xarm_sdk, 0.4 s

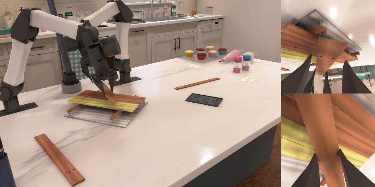R 329 34 846, 20 18 -96, 21 95 22, 34. L 164 72 854, 67 1 -74, 23 95 22, 51. Camera 1176 -420 1209, -75 55 -37, 60 80 -3
right.set_servo_cartesian([329.1, 34.4, 845.5, 167.2, 8.6, 165.6])
right.set_gripper_position(390)
left.set_servo_cartesian([164.1, 71.5, 854.1, 163.5, 39.2, 155.8])
left.set_gripper_position(582)

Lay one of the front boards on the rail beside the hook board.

right.set_servo_cartesian([345.2, 25.4, 846.9, 168.2, 9.4, 177.1])
right.set_gripper_position(353)
left.set_servo_cartesian([183.1, 77.1, 873.0, 163.5, 35.1, 157.9])
